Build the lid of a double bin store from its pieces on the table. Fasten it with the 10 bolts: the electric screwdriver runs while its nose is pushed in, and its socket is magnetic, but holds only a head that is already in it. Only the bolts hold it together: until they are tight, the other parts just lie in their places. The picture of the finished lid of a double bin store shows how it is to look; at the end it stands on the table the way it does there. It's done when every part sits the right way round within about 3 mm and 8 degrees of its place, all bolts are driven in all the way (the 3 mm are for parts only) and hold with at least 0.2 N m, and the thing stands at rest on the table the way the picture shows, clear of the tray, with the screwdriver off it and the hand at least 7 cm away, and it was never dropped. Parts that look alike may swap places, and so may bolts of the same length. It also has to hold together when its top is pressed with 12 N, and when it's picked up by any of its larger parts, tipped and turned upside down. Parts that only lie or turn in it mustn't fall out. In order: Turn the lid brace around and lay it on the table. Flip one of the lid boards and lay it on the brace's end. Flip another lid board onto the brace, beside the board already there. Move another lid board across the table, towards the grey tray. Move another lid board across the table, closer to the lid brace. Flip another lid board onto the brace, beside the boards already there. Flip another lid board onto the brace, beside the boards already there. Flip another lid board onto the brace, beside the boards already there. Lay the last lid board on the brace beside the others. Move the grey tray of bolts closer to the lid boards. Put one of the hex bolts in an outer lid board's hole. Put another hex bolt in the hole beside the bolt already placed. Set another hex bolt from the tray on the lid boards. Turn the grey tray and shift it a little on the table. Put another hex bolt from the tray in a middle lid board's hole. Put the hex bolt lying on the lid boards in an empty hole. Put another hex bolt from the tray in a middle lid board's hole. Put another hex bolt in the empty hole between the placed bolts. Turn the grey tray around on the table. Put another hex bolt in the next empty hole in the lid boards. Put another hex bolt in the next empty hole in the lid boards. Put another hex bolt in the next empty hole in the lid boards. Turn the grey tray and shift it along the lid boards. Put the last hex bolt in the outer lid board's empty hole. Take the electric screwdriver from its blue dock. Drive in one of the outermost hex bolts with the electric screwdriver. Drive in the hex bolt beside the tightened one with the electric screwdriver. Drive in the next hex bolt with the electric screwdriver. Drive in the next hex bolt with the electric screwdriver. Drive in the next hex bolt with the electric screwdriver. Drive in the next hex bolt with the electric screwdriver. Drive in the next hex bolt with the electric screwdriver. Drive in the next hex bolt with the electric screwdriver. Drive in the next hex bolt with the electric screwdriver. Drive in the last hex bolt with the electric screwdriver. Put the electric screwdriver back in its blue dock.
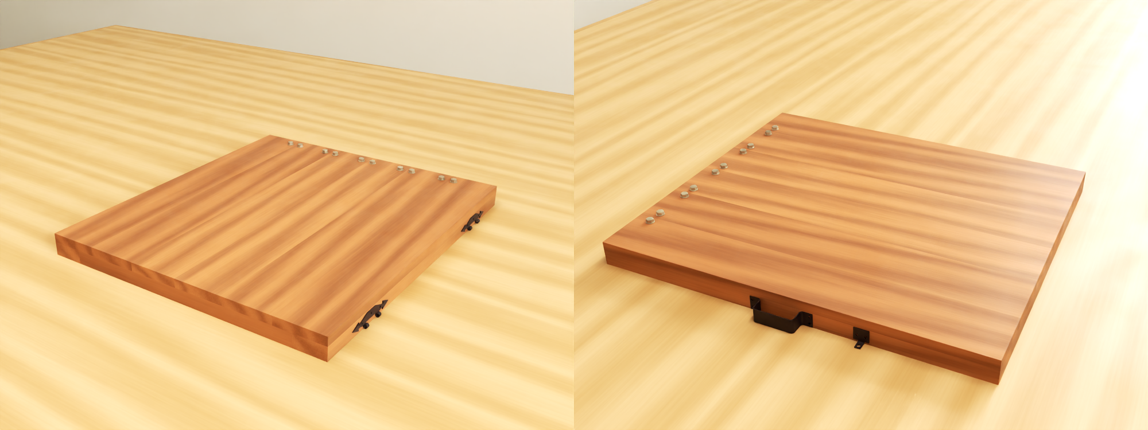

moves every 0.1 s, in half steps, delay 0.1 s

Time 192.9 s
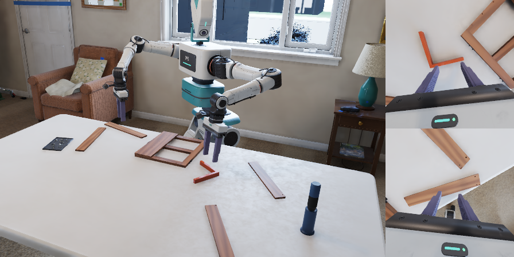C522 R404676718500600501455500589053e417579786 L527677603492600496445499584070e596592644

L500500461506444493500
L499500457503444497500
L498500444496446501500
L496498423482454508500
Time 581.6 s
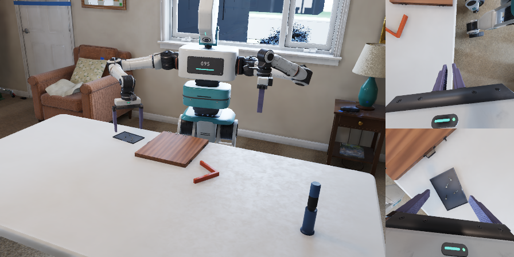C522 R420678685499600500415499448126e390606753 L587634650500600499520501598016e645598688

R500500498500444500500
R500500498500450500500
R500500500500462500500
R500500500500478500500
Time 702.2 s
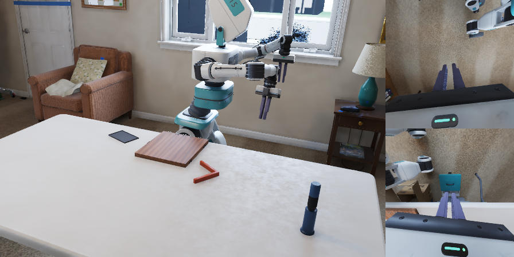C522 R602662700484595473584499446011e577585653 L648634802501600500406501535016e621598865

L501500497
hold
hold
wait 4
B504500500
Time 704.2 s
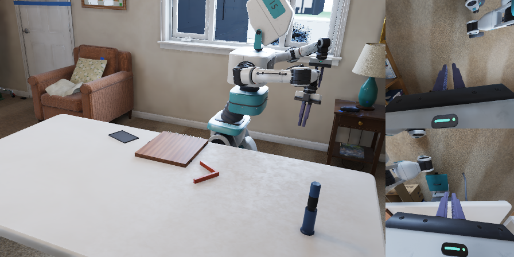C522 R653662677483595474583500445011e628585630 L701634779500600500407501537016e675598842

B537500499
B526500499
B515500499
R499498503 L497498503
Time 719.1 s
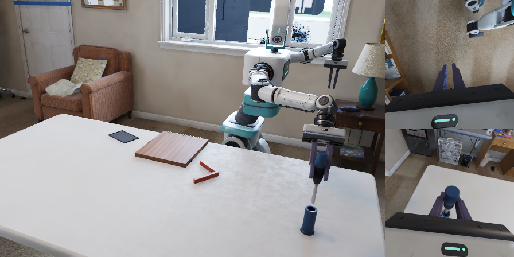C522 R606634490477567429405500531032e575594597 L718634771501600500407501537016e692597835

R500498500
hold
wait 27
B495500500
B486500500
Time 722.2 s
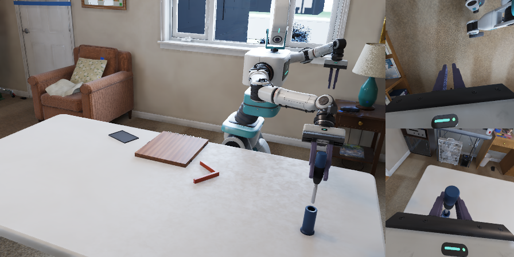C522 R606634490477567430405500531032e575594597 L718634771500600500407501537016e692597835

B474500501
R498496502 L497498504 B463500501
R502496502 B454500501
B446500502
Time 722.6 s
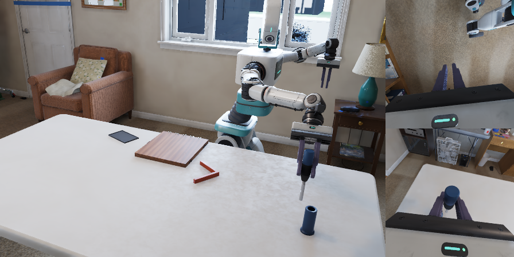C522 R592634496477567430405499531032e562594603 L704634778500600500407500537016e677597841

R502498502 B441500502
B437500502
B436500502
B437500502
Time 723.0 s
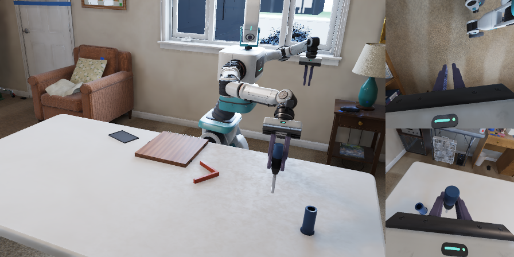C522 R569634506478567429405500530032e537594613 L678634789500600500407501536016e651597853

B441500501
R500498500 B446500501
B453500501
B462500501
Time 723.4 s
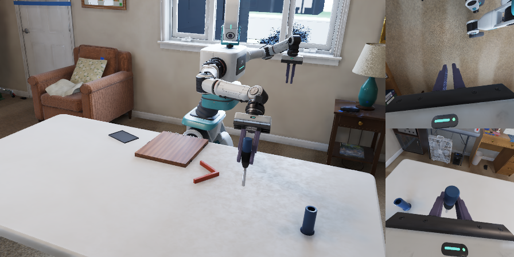C522 R548634515478567429404500529032e519594620 L657634798501600500407501536016e632597860

B472500501
R502500500 L502502498 B483500501
hold
R498500500
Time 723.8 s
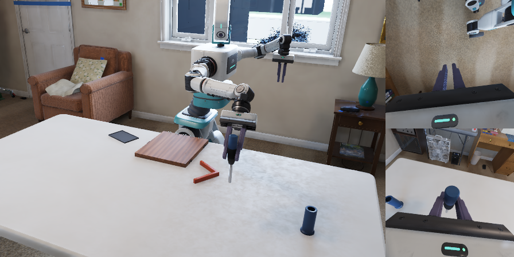C522 R539634519478567429404500529032e507594625 L647634802501600499407501536016e620597865

hold
L500500500
hold
hold
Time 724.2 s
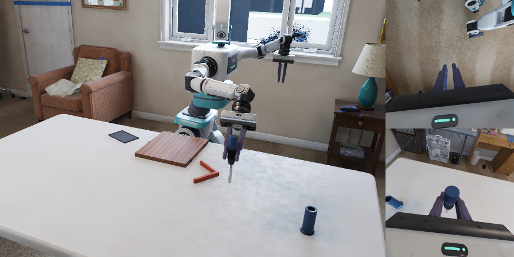C522 R539634518478567429404500529032e507594625 L647634802501600500407501536016e620597865

hold
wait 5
R494498501 L502500498 B500500496
R482498500500502500500 L503500492500502500500 B500500489
R464498498500504500500 L504500483500504500500 B500500481
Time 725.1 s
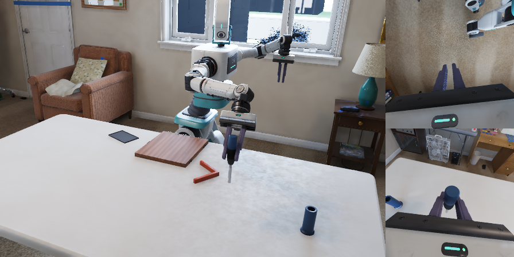C522 R538634519478567429404500530032e506594625 L648634801500600500407501536016e621597864

R449500498500506500500 L505500475500506500500 B500500474
R446500502500506500500 L506500473500506500500 B500500467
R448498505500506500500 L506500473500506500500 B500500460
R448498506500506500500 L505500475500506500500 B500500454
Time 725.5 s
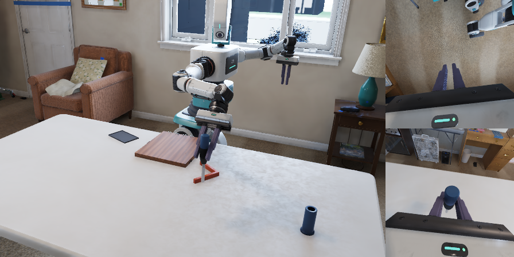C522 R504634519468567433409499542032e484595631 L652634784500600500413500549016e635598848

R450498507500506500500 L505500476500506500500 B500500448
R455498508500506500500 L502500477499506498500 B500500442
R457498509500506500500 L501500477499506498500 B500500437
R460500513500506500500 L499500479 B500500433
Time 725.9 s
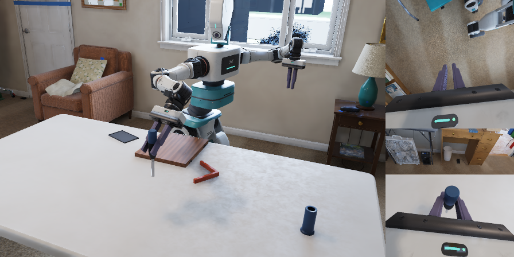C522 R460634528456567440419499558032e464596639 L654635761500600500423500564016e646598829

R467500514500504500500 L497500484500504500500 B500500429
R471498514500504500500 L497500484500504500500 B500500426
R474498515 L498500485500504500500 B500500423
R478498514500502500500 L497500488 B500500421
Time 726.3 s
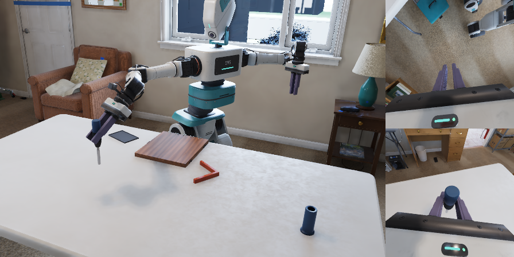C522 R396634556441567455439500579032e429596665 L648635726500600500444500583016e660598789

R484498512500502500500 L496498491497502500500 B500500419
R488498510 L498500494497502500500 B500500418
R491498508500502500500 L499500496500502500500 B500500418
B500500419
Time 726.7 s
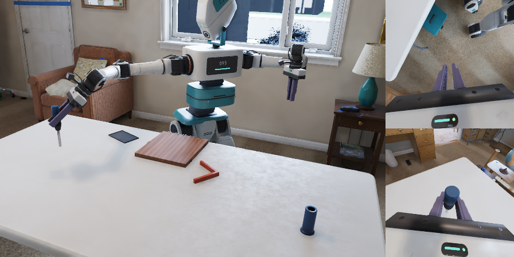C522 R351634593433567470459499591032e411597687 L636634698500600499465501594016e662598762

R503498500 B500500420
R505496496 L503500502 B500500422
R508498491 L506500506 B500500425
R510498485499498502500 L508500507498498499500 B500500428
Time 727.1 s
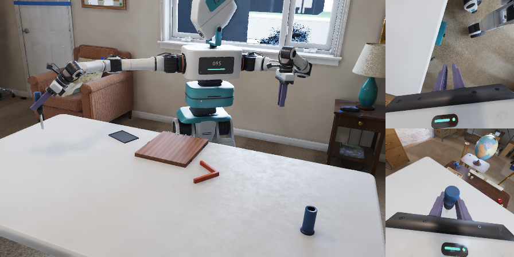C522 R315634642427567487483500599032e396597718 L616634673500600500490500599016e658598728

R510498483 L507500508498496499500 B500500431
R510498480500498500500 L510500508 B500500435
R512498472501496498500 L514500509500496500500 B500500441
R512498464500494500500 L516500511 B500500446
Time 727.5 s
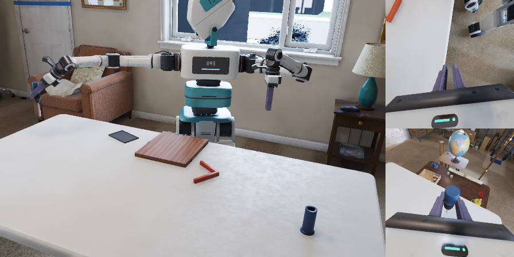C522 R295634686426567502503500600032e390596745 L597634658500600499510501600016e649598703

R513498462 L518500511500496502500 B500500452
R512498460500496500500 L520500510500494502500 B500500458
R511496455500494500500 L520502511500494500500 B500500465
R512496453500494500500 L523502513502494500500 B500500472
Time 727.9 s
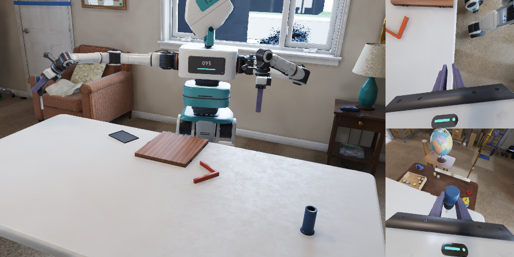C522 R288634714427567511514500599032e388596762 L584634650499600499521501598016e642598689

R511498449500494500500 L525500513502494500500 B500500479
R511498447500494500500 L525500512500494500500 B500500486
R512498447500494500500 L525500512500494500500 B500500493
R511498449500494500500 L525500512500494500500
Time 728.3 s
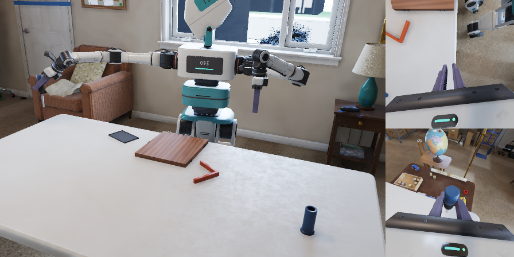C522 R287634719427567512516500599032e388595765 L582634649500600500523501597016e640598685

R510496457500494500500 L521500511500496500500
R508498472 L514500507500496500500
R503498486 L508500502
hold
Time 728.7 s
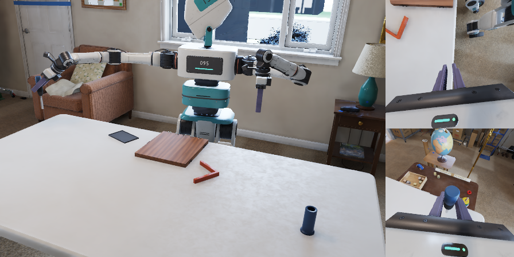C522 R289634711427567510513500599032e388595759 L586634651500600499519501598016e644598689

hold
hold
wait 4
E513503
E539508
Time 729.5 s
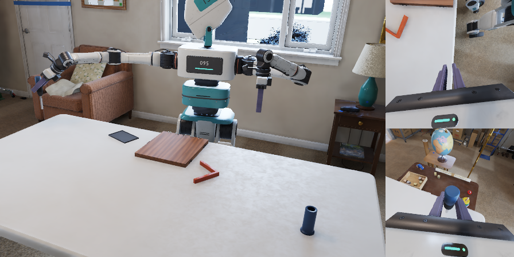C522 R288634710427567510513500599032e388595759 L586634651500600499519501598016e644598689

E572516
E604523
E628529
E641532
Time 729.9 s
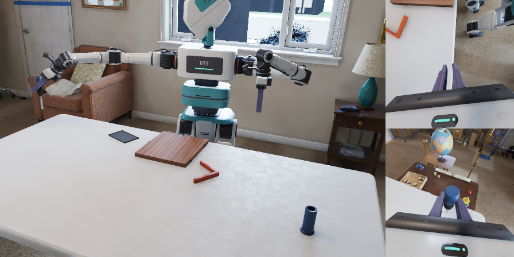C522 R288634710427567510513500599032e388595759 L586634651500600499519501598016e644598689

E643532
E633529
E611525
E580518
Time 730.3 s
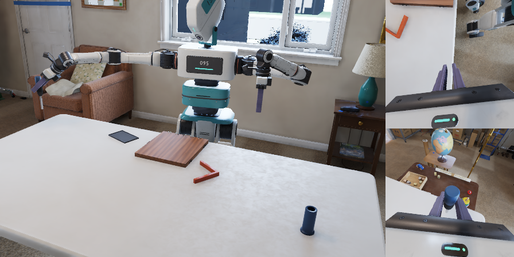C522 R288634710427567510513500599032e388595759 L586634651500600499519501598016e644598689

hold
hold
hold
hold
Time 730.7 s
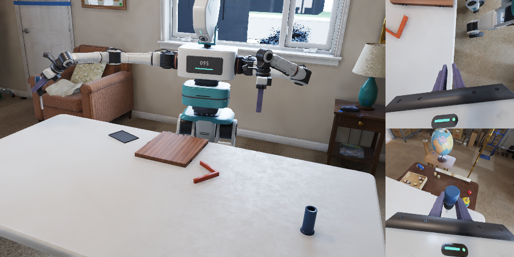C522 R288634710427567510513500599032e388595759 L586634651500600499519501598016e644598689

hold
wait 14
R504498499500498500500 L498502501501500502484
R519496495500490500500 L485508499501502504500e497496497
R537496490500478500500e500504558 L465518498503504507500
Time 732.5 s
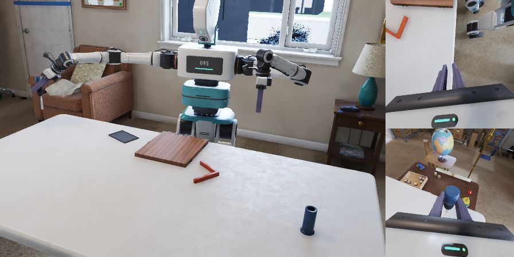C522 R290634709426567507510500600032e388594762 L585635651498600500520500598016e643598689

R561498486500466500500 L439532497506508515500e485504482
R580498481499454498500 L420542498510512520500
R598494476499444498500 L413540496508512522500
R610496474499440498500 L411542497508510522500
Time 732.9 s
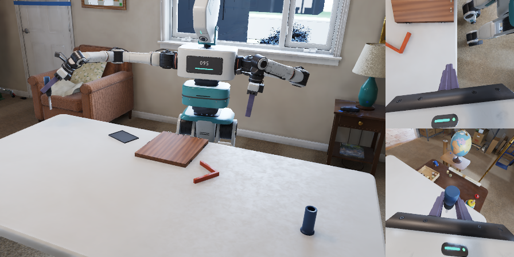C522 R304633706427567487482500598032e389596777 L571642651488599506527497596000e640599685

R611496471499440498500 L408540498508510522500
R607496473502440499500e531514572 L404540502508512522500
R608492474500438500500 L398544502509514524500
R610490476499438498500 L396546501509512524500
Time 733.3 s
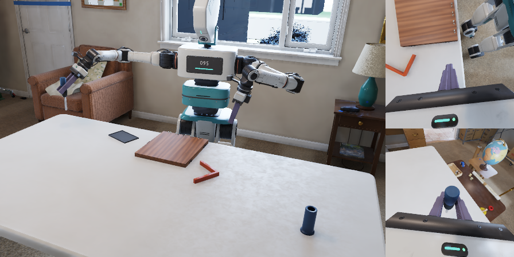C522 R331632700443567453436499577032e398599800 L547653650470594516537495593000e629608676

R607492479499442498500e527512543 L401542499509512524500
R603492478499444498500 L404540495509512524500e448534477
R607490477500440500500 L404540494509512524500
R612488475500438500500e512514515 L404542494508512522500
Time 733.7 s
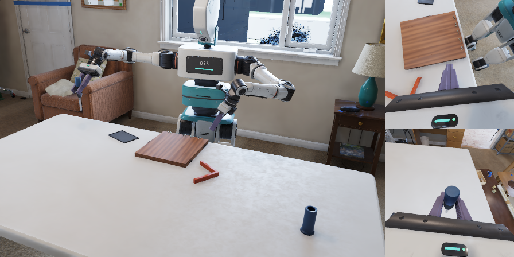C522 R351631696465567435412500548032e402601807 L528661650458587526545495589000e620614672

R614490479499438498500 L407546497508510522500
R614492480499438498500 L412546499507510523500
R615494482500438500500e494514489 L416544499507510523500
R613494483500438500500 L424540497508510521500
